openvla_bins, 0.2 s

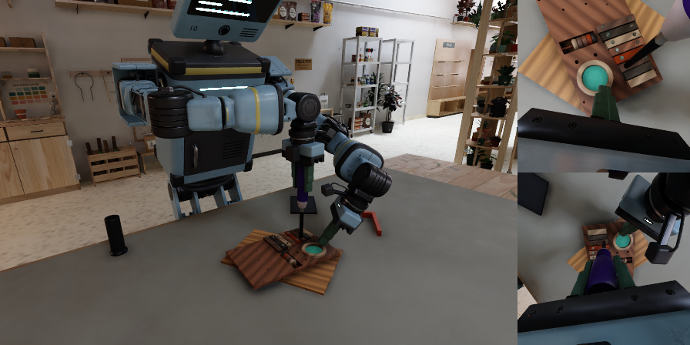R 118 34 784, 5 94 33, 59 23 -77, 34. L 176 185 791, -50 80 32, 12 -31 94, 0. Base. Camera 472, -3 -95 -31

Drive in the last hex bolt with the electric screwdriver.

128 128 128 128 128 128 47 128 128 128 128 128 128 0 128 128 128
